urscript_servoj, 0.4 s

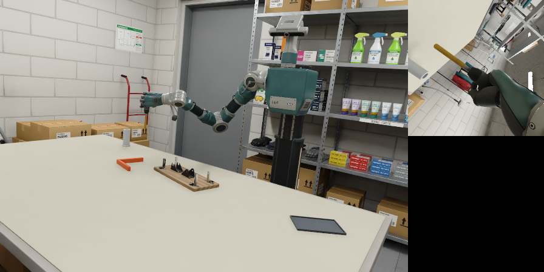R joints -11 39 34 111 -19 -60 -37, 377 -673 270, -18 -98 -10, 98 -17 -9, 0, tips 35 65 102, 20 39 66, 6 38 66, -10 35 60, -23 34 57. Torso joints 701. Base. Camera 1545 616 420, -79 -58 -18, -60 79 9
servoj([-0.1940, 0.6822, 0.5934, 1.9325, -0.3389, -1.0551, -0.6483])
rq_move(255)
set_thumb([0.035, 0.065, 0.102])
set_index([0.020, 0.039, 0.066])
set_middle([0.006, 0.038, 0.066])
set_ring([-0.010, 0.035, 0.060])
set_little([-0.023, 0.034, 0.057])
set_torso([0.701])
set_base([0.000, 0.000, 0.0000])

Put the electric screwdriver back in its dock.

servoj([-0.1930, 0.6829, 0.5945, 1.9346, -0.3339, -1.0587, -0.6497])
rq_move(254)
set_thumb([0.034, 0.065, 0.102])
set_index([0.020, 0.047, 0.057])
set_middle([0.005, 0.045, 0.059])
set_ring([-0.010, 0.044, 0.056])
set_little([-0.022, 0.040, 0.050])
set_base([-0.012, -0.077, 0.0013])
